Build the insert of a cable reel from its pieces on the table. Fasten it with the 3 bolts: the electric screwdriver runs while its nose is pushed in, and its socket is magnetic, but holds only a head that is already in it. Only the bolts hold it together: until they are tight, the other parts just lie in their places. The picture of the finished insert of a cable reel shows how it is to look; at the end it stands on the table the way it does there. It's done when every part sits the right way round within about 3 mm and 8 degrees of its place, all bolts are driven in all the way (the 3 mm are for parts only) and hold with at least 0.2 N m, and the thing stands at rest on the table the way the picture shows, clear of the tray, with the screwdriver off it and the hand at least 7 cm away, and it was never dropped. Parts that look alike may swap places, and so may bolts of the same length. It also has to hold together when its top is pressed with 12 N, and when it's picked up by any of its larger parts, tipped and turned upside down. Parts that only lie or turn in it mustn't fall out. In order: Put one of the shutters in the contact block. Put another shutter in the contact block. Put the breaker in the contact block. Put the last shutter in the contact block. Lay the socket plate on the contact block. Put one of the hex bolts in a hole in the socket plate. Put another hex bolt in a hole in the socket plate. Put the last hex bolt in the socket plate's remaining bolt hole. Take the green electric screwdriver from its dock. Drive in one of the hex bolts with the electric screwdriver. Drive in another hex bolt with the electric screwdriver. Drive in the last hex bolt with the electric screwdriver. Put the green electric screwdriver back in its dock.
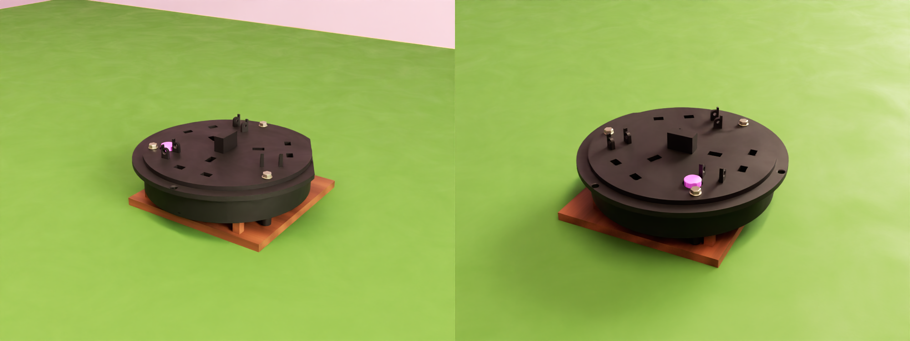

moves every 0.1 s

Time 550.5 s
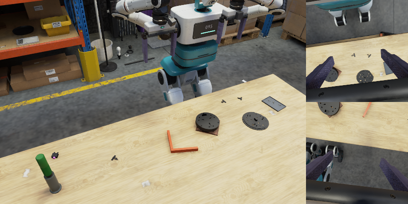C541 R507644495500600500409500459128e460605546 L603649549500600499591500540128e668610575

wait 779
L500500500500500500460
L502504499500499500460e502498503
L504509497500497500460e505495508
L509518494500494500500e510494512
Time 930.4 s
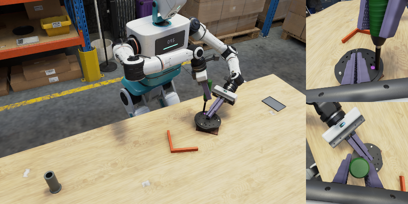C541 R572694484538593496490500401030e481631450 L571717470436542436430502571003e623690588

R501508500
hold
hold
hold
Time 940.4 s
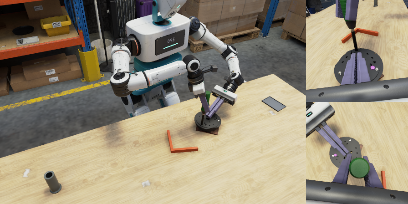C541 R566694461539592496490500401030e468646446 L571717470436542436430501571003e623690588

R500509499
hold
hold
R500509500
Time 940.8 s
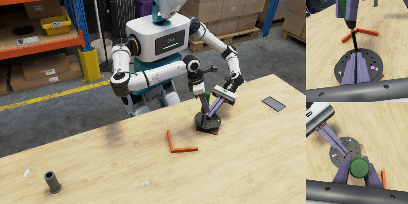C541 R566694461539592496490500401030e468646446 L571717470436542436430501571003e623690588

hold
hold
R500509499
hold
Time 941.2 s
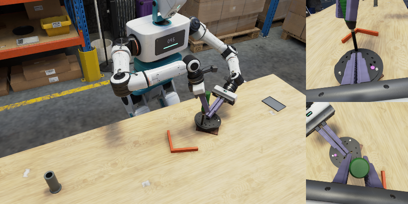C541 R566694461539592496490500401030e468646446 L571717470436542436430501571003e623690588

hold
R500509499
hold
hold
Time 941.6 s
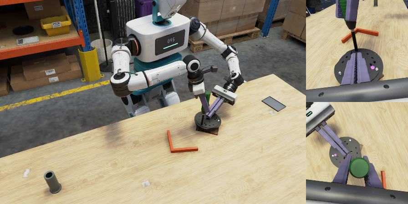C541 R566694461539592496490500401030e468646446 L571717470436542436430501571003e623690588

hold
L501511501
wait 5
Re504527501
hold
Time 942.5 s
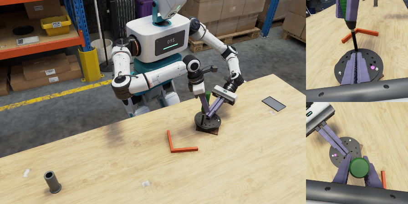C541 R566694461539592496490500401030e469650446 L571717470436542435430502571003e623690588

hold
hold
hold
R500507499 L500510501
R500503499
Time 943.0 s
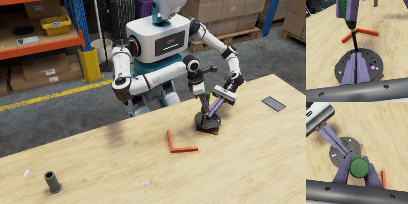C541 R566694461539592496490500401030e469652446 L571717470436542436429502571003e623691588

R502497498 L501511501
R506493496
R512490494
R521487493 L500511502
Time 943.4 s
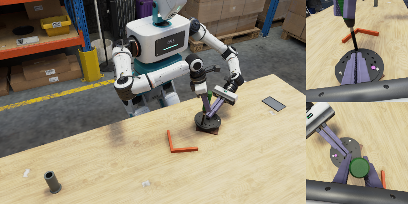C541 R568692460537593498490502401030e472650446 L571717470436542436430501571003e623691588

R529492494
R533497499
R532499507
R528500513
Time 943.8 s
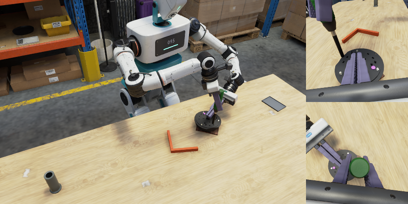C541 R581690460538592497490501401030e484648449 L571717470436542436430501571003e623691588

R522501517
R515502517
R508501512500500499500
R504501507
